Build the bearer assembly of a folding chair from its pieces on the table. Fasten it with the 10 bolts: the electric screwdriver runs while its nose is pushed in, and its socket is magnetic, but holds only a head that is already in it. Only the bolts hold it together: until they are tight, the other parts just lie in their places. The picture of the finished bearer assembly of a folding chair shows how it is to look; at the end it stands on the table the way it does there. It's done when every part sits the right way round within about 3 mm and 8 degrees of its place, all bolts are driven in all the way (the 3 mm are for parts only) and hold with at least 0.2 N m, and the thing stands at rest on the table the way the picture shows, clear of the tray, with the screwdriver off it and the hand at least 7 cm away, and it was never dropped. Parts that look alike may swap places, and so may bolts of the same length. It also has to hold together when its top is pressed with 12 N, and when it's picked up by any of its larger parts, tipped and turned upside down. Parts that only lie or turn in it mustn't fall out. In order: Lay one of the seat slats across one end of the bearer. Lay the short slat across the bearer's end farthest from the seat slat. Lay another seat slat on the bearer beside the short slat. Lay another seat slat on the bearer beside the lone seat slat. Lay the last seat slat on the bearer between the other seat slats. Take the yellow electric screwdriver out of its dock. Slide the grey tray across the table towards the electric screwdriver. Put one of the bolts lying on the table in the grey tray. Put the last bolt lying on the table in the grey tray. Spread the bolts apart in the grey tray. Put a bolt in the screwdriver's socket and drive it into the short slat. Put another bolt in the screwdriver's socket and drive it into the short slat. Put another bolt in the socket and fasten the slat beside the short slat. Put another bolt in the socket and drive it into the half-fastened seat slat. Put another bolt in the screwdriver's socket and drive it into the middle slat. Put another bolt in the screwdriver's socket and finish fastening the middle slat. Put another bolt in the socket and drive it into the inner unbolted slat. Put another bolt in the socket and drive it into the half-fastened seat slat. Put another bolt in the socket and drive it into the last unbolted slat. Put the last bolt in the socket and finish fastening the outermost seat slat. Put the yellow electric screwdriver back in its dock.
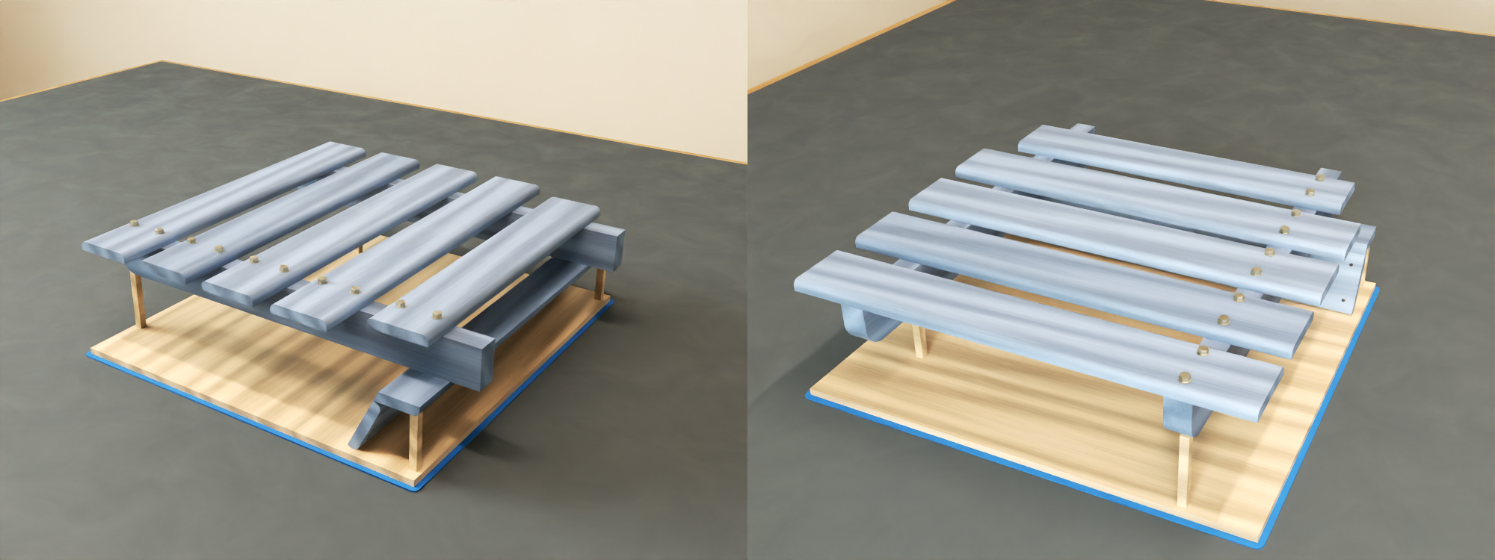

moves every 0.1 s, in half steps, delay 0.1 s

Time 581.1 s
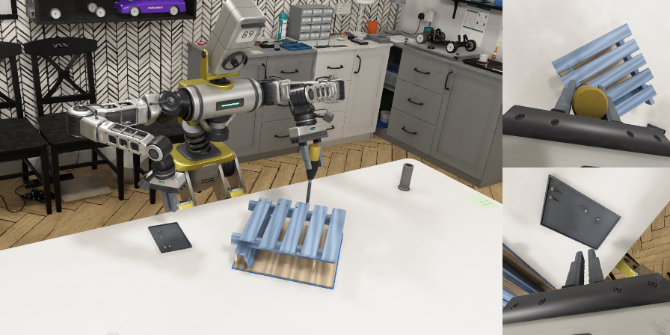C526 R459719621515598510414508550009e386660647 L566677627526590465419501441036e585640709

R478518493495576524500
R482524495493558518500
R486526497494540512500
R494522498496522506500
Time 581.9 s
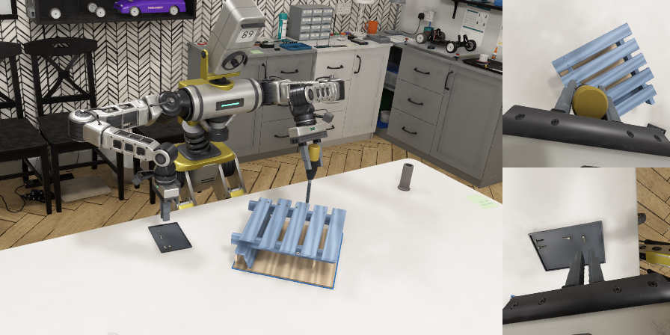C526 R454727620501600500453500588009e387663645 L566678627526590465419501442036e585640710

hold
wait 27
L500500500
L498506500
L494514502
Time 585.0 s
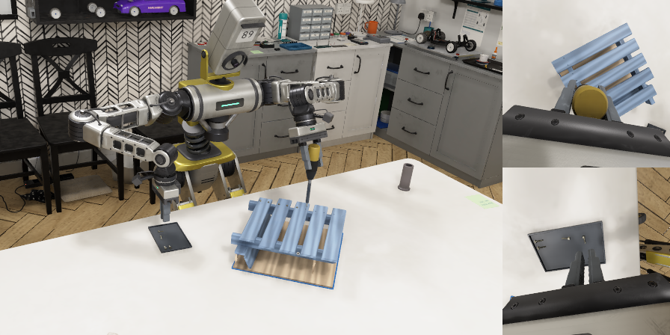C526 R454727620501600500452500588009e387663645 L566678627526590465419501442036e585640710

L494514502
L498512502
L502512502
L500514502
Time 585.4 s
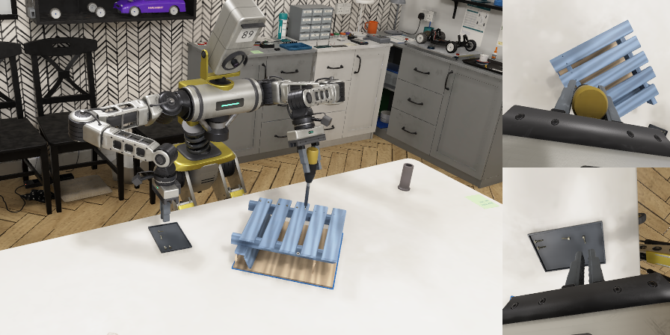C526 R454727620501600500452500588009e387663645 L565680627526590465419501442036e585642709

L500514500
hold
L500504500
L500504500
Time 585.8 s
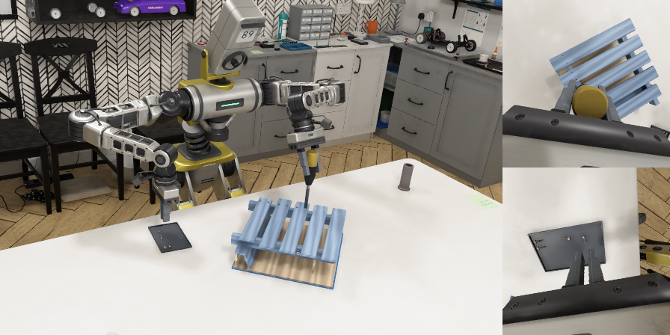C526 R454727620501600500452500588009e387663645 L566682628526590465419501442036e586643709

L500506500
L500510500
L500510500
hold
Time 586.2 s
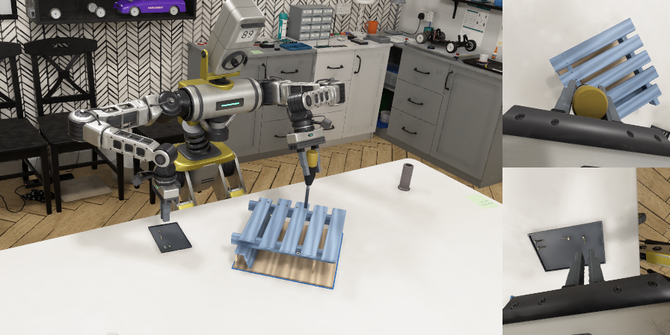C526 R454727620501600500452500588009e387663645 L566683628526590465419501442036e586643709

L500510500
hold
hold
hold
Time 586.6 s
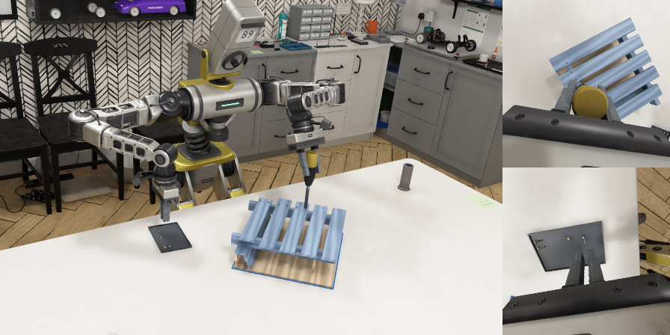C526 R454727620501600500452500588009e387663645 L565683628526590465419501442036e586643710

hold
hold
hold
L500510498
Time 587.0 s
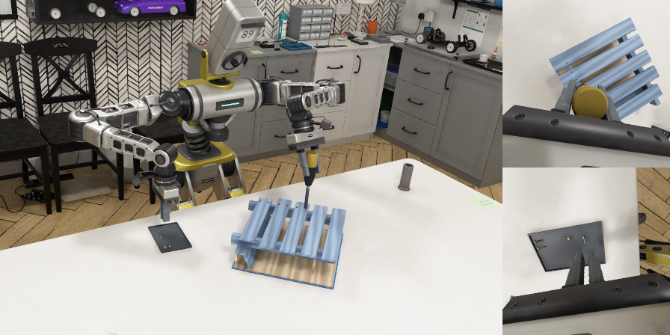C526 R454727620501600500452500588009e387663645 L565683628526590465419501442036e586643710

hold
L500510498
L500510500
hold
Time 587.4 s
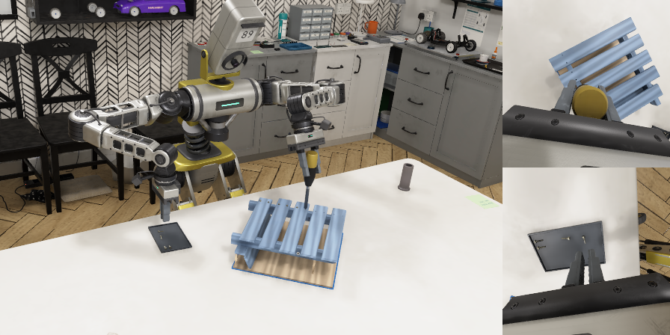C526 R454727620501600500452500588009e387663645 L565683628526590465419501442036e586643709

L500512500
hold
hold
hold
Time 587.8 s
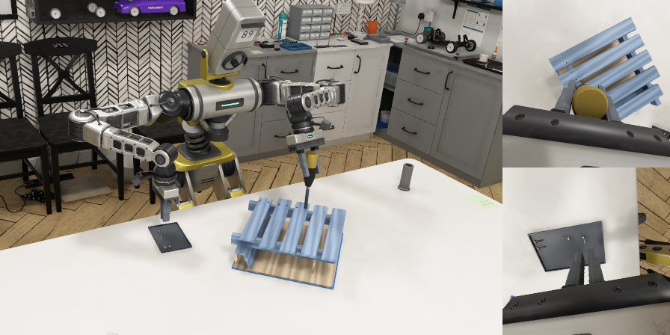C526 R454727620501600500452500588009e387663645 L565684628526590465419501442036e586643710

hold
L500512498
hold
hold
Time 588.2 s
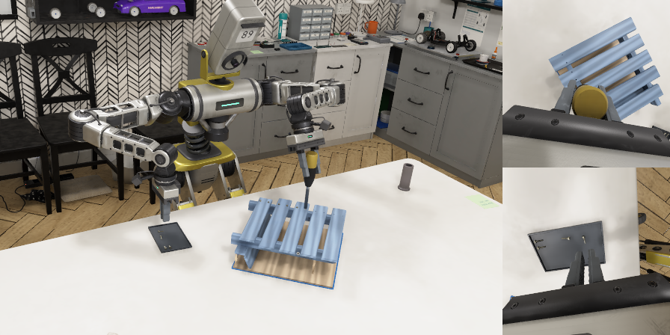C526 R454727620501600500452500588009e387663645 L565684628526590465419501442036e586643709

hold
hold
hold
L500512500
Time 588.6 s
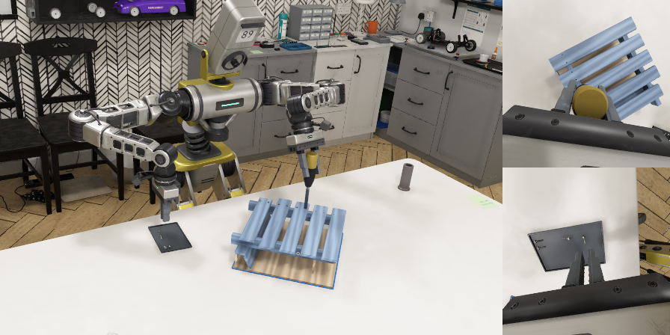C526 R454727620501600500452500588009e387663645 L565684628526590465419501442036e586643709

hold
hold
hold
hold
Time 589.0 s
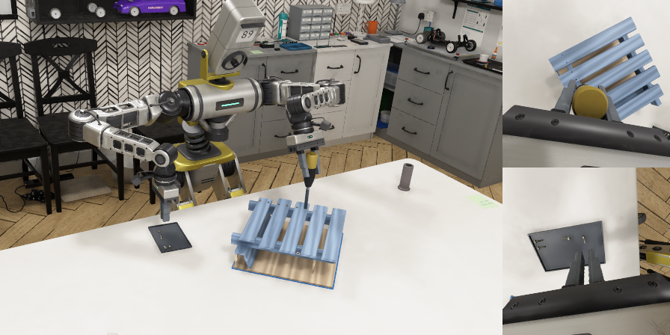C526 R454727620501600500452500588009e387663645 L565684628526590465419501442036e586643710

hold
hold
hold
R500502500
